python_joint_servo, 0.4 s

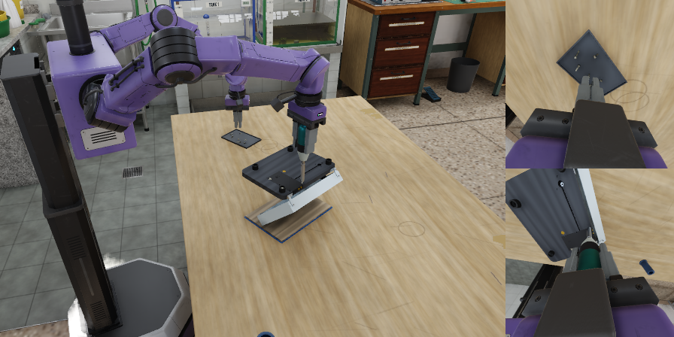R joints 150 45 13 86 -23 -88 23, 520 -428 296, -3 0 -100, 18 -98 0, 35. L joints 111 7 21 72 -17 -53 100, 588 179 70, 0 0 -100, 88 -47 0, 6. Torso joints 764. Base. Camera 7 -1210 827, 35 76 -55, 90 -43 -1
right.servo_j([2.620, 0.784, 0.234, 1.505, -0.395, -1.538, 0.400])
right.gripper.move(0.035)
left.servo_j([1.936, 0.123, 0.360, 1.254, -0.302, -0.916, 1.749])
left.gripper.move(0.006)
torso.move(0.764)
base.move(0.000, 0.000, 0.000)

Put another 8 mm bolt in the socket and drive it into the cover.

right.servo_j([2.628, 0.785, 0.230, 1.512, -0.395, -1.539, 0.402])
right.gripper.move(0.026)
left.gripper.move(0.008)
